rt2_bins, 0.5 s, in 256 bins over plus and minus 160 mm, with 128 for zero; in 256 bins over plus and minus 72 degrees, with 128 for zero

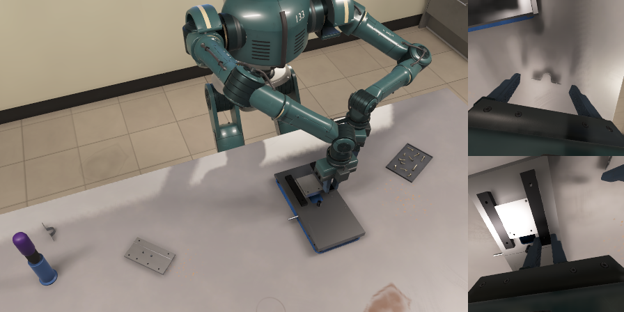R 495 20 75, 0 1 -100, 0 100 1, 20. L 366 166 50, -1 -1 -100, -92 39 0, 98. Base. Camera 1117 -523 1091, -62 23 -75, 36 93 0

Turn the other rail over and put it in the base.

0 131 129 122 127 128 128 255 128 128 128 128 128 128 28 128 128 128
